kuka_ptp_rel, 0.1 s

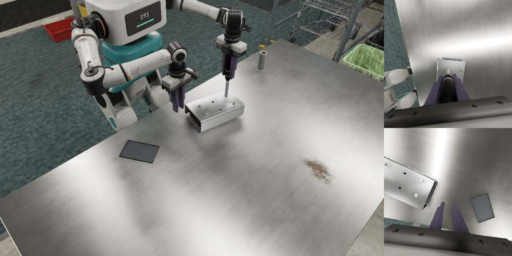R joints 83 33 -77 100 -95 100 -112, 457 -130 913, 0 0 -100, -4 -100 0, 22. L joints 76 25 -56 86 73 -115 139, 511 145 962, 2 0 -100, 100 -9 2, 31. Torso joints 329. Base. Camera 1125 -832 1745, -46 54 -70, 76 65 1

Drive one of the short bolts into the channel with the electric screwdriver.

R: PTP_REL {A1 -0.02, A2 0.05, A3 0.00, A4 0.11, A5 -0.02, A6 -0.02, A7 0.06}
L: PTP_REL {A1 1.64, A2 0.44, A3 -1.41, A4 -0.13, A5 1.71, A6 0.52, A7 0.46}
L: GRIP(14.1)
